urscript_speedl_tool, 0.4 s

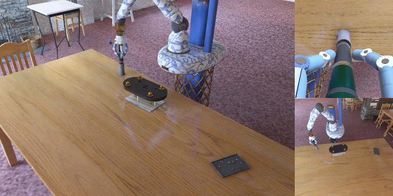R -185 781 1782, -2 100 -1, -20 0 98, 31, tips 0 -25 147, 21 12 147, -19 11 147. Base. Camera 933, 0 54 84, 100 0 0

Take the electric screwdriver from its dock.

speedl(in_tool([0.000, 0.000, 0.000, 0.00, 0.00, 0.00]), a=5)
rq_move(231)
set_thumb([0.000, 0.082, -0.047])
set_index([-0.096, -0.055, -0.075])
set_middle([0.095, -0.056, -0.082])
set_base([0.000, 0.000, 0.000])
